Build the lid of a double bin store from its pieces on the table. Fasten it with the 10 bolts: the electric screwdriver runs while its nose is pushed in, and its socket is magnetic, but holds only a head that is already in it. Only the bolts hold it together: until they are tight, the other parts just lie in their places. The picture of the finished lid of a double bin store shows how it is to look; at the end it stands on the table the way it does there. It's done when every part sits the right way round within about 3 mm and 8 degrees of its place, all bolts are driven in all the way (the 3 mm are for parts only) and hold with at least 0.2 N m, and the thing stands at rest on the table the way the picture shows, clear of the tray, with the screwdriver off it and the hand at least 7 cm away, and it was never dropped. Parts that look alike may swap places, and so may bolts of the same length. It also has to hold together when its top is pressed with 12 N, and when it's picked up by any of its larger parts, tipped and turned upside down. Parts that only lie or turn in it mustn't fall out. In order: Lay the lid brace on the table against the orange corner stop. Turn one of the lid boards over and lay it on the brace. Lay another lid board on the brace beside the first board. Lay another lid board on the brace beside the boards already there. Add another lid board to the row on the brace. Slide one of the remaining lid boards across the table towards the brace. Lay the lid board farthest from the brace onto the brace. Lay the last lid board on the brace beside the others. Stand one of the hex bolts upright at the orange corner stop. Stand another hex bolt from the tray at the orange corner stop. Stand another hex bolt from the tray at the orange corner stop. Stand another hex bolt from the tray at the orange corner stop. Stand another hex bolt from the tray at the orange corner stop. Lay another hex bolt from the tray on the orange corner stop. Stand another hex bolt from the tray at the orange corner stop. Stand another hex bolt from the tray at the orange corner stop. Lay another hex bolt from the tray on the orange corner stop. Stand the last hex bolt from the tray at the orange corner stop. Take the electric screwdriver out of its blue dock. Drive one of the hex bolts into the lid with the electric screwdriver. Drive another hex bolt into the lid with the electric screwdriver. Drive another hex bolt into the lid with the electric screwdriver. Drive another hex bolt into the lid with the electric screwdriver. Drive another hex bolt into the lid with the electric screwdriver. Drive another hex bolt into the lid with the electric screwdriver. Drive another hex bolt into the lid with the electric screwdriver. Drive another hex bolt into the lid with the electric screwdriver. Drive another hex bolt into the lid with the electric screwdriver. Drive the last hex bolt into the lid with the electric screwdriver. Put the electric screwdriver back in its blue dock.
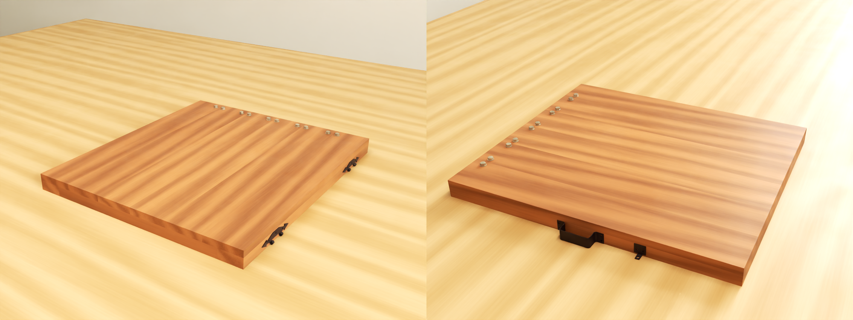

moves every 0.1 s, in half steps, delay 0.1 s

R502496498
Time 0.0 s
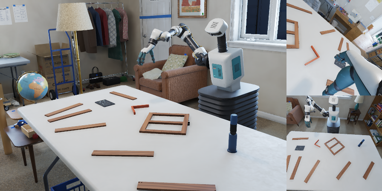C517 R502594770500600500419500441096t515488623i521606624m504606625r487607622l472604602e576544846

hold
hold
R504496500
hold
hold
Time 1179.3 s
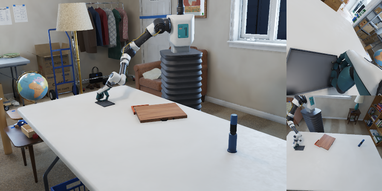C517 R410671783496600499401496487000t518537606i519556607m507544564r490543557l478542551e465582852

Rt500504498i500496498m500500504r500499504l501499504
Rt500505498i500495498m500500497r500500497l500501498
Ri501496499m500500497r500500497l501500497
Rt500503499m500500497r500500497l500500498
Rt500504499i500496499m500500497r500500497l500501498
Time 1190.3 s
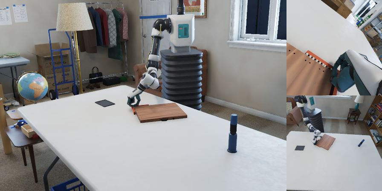C517 R474666731496600499402496482000t518540606i519552607m507545563r490543556l478542551e512610816

hold
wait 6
Rt501502499i501497498
Rt500501500i500499499
Rt500499500i500501500
Rt500498500i500502500
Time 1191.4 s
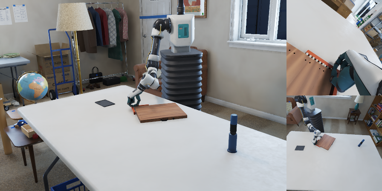C517 R474666731496600499402496482000t518540606i519553607m507545563r490543556l478542551e512610816

Ri500502500
Ri500503500m500499502r500499502l500499501
Rt499499500i499502500m500499506r500498503l500498503
Rr500499503l501497504
Rm500500506r500499506l501499505
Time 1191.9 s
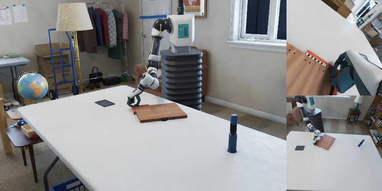C517 R474666731496600499402496482000t518538606i519556607m507544568r490541559l478540554e512610816

R504498502m500500505r500499505
R506498502m500500505r500499505l500500503
R506498504r500500502
R504498502r500500502l500500502
R498498500
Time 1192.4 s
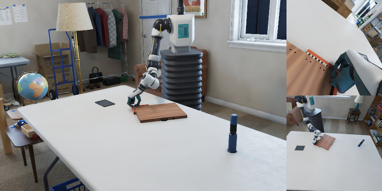C517 R474666732496600499402496482000t517538606i519556607m507544574r490540565l479539558e513610816

R490498499l500500501
hold
R496496500
hold
hold
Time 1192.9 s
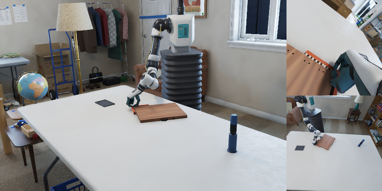C517 R473667731496600499402496482000t517538606i519556607m507544574r490540566l478539559e512610816

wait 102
Rt500498500i500502500
R502494502
R502490502
R502486502
R502482502
R500478500
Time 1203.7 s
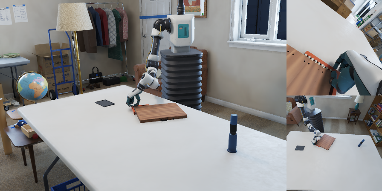C517 R473665731496600499402496482000t517536606i519558607m507544574r490540566l478539559e511610816

R498476500
R492472503
R483472509
R463474518500496500500
R446480530500492500500t500498500i499502500
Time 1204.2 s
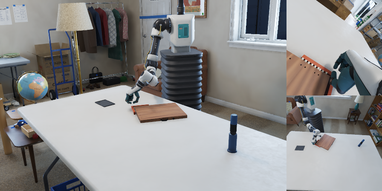C517 R470659732496600499402496482000t517536606i519558607m507544574r490540566l478539559e507609818

R428486539500488500500
R419492541500486500500
R415496542500484500500
R415500542500482500500
R413502544500482500500
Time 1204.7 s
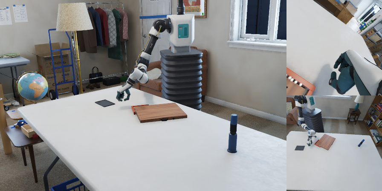C517 R451658741496600499405496470003t517534606i518560608m507544574r490540566l478539559e486602831

R411506546500482500500
R415504544500484500500
R420502539500486500500
R428502535500486500500
R436504532500488502500
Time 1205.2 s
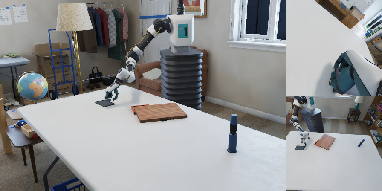C517 R429660752497600499410497457003t517534606i518560608m507544574r490540566l478539559e469589840

R448502528500490502500
R456500525500492500500
R463500520500494500500
R471502516500496500500
R479502511
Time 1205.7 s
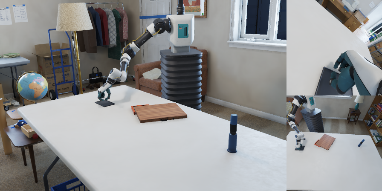C517 R416661758497600499413497450003t517534606i518560608m507544574r490540566l478539559e464582843

R487500509500498500500
R492498505
hold
hold
hold
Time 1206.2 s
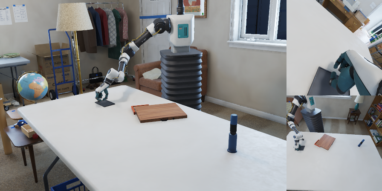C517 R413662759497600499414497449003t517534606i518560608m507544574r490540566l478539559e463582843

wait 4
B498499500
B489497499
B477495498
R501496508498500500500 B465492497
B459490496
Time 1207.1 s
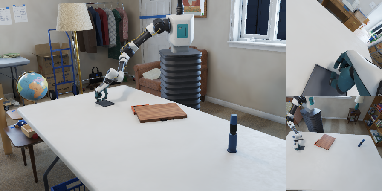C517 R410662767497600499414497449003t517534606i518560608m507544574r490540566l478539559e460582852

B458490496
B465492496
B477494498
hold
hold
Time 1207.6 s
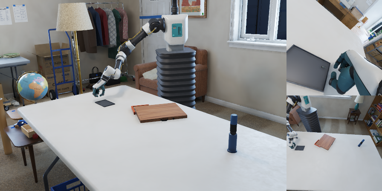C517 R403661786497600498413496450003t517534606i518560608m507544574r490540566l478539559e455582867

hold
hold
hold
hold
hold
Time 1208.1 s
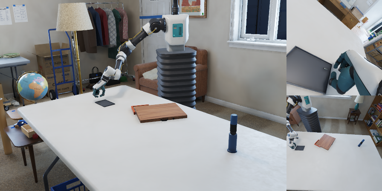C517 R404662784497600498413496450003t517534606i518560608m507544574r490540566l478539559e455582867

hold
hold
hold
hold
hold
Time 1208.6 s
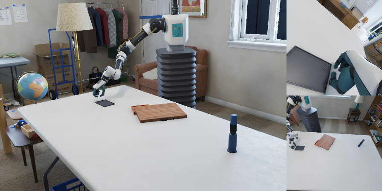C517 R404662784497600498413496450003t517534606i518560608m507544574r490540566l478539559e455582867

hold
hold
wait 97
R504502494500494502500
R507510486498488502500
R509518481498484504500
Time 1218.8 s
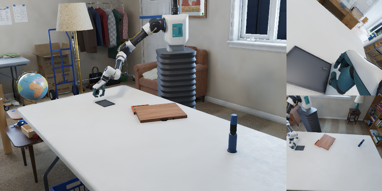C517 R404662783496600498415496448003t517534606i518560608m507544574r490540566l478539559e456583866

R509522479498484504500
R507526484498486504500
R505528488498490502500
R506524494
R506516496
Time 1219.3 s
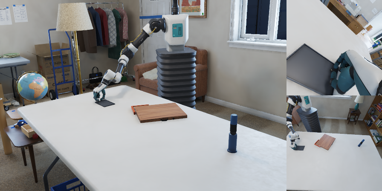C517 R405669779494600496421493439003t517534606i518560608m507544574r490540566l478539559e462590862

R504506498
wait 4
Rt500500501
hold
hold
R502498500
R500500500
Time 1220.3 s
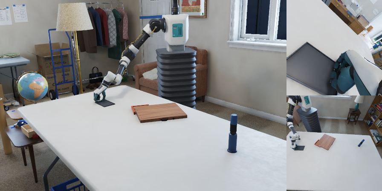C517 R405671779494600496421493439003t517534606i518560608m507544574r490540566l478539559e463591861

hold
Rt500499501
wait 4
Rt500498501
hold
R502498502500496500500
R504498506500488500500
R505498510500482500500
